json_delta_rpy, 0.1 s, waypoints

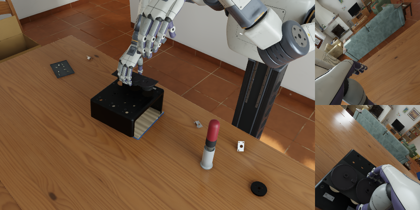R 459 -338 939, 2 1 -100, 99 16 2, 58, tips 15 7 125, 21 81 125, 4 79 125, -13 83 122, -28 76 109. L 618 -57 1278, 0 0 -100, -100 0 0, 96, tips 15 12 123, 21 -106 124, 4 -106 125, -13 -107 122, -28 -104 102. Base. Camera 1074 361 1611, -55 -51 -66, -68 74 0

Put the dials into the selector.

{"right": {"position": {"x": 0.0, "y": 0.0, "z": 0.5}, "grip": 0.45, "thumb": {"thumb_x": -0.3, "thumb_y": 10.3, "thumb_z": -0.1}, "index": {"index_x": -0.2, "index_y": -5.7, "index_z": -0.5}, "middle": {"middle_x": 0.1, "middle_y": -2.8, "middle_z": -0.8}, "ring": {"ring_x": 0.0, "ring_y": -0.8, "ring_z": 0.0}, "little": {"little_x": 0.0, "little_y": -0.1, "little_z": 0.0}}, "left": {"position": {"x": -0.4, "y": 0.8, "z": -0.1}}}
